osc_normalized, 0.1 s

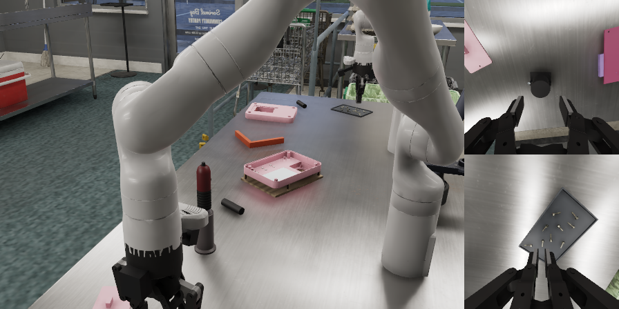R 236 -700 73, -1 0 -100, 18 -98 0, 10. L 409 744 106, 0 0 -100, -99 14 0, 58. Camera 152 1186 579, 29 -87 -39, -95 -32 0

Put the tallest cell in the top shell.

[-0.016, -0.018, -0.014, -0.004, 0.000, -0.029, 0.76, 0.000, 0.000, 0.000, 0.000, 0.000, 0.000, -0.35]
